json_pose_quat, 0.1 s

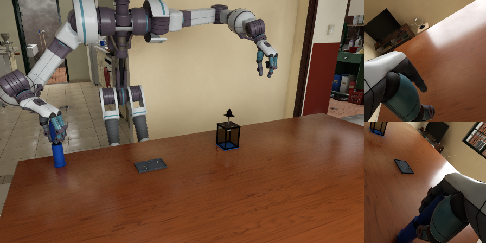R 535 -380 119, 8 11 -99, 75 64 13, 23, tips 21 34 153, 34 78 154, 9 77 154. L 476 648 294, 0 0 -100, -98 -18 0, 19, tips 21 -31 153, 23 -85 155, 8 -54 93. Base. Camera 1620 -302 522, -87 36 -33, 39 92 0
{"right": {"position": [0.535, -0.380, 0.119], "rotation": [0.015, 0.417, 0.907, 0.066], "gripper": 0.023, "thumb": [0.021, 0.034, 0.153], "index": [0.034, 0.078, 0.154], "middle": [0.009, 0.077, 0.154]}, "left": {"position": [0.476, 0.648, 0.294], "rotation": [0.001, -0.769, 0.639, 0.002], "gripper": 0.019, "thumb": [0.021, -0.031, 0.153], "index": [0.023, -0.085, 0.155], "middle": [0.008, -0.054, 0.093]}, "base": [0.000, 0.000, 0.000]}

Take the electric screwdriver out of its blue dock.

{"right": {"position": [0.535, -0.380, 0.121], "gripper": 0.008, "thumb": [0.023, 0.050, 0.148], "index": [0.032, 0.069, 0.152], "middle": [0.009, 0.069, 0.151]}, "left": {"gripper": 0.018, "thumb": [0.022, -0.030, 0.153], "middle": [0.008, -0.055, 0.092]}}
